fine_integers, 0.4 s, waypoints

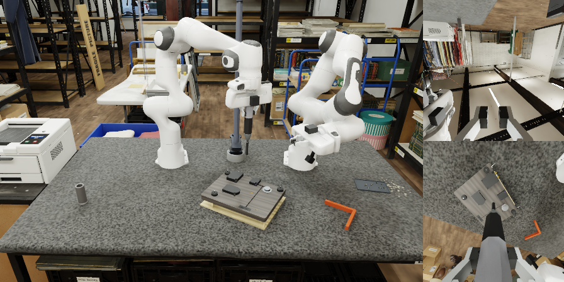R 355 28 416, 2 1 -100, -42 91 0, 32. L 518 194 360, 31 -95 -9, 95 31 0, 13. Camera 1585 -91 879, -90 -3 -44, -3 100 0
35549,2774,41589,-6781,30494,130,3233,51809,19400,36025,10288,14196,-9362,1339

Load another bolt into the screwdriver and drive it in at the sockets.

28248,-813,38651,-6808,30526,12,2234,51829,28498,38734,8548,14964,-7792,1339
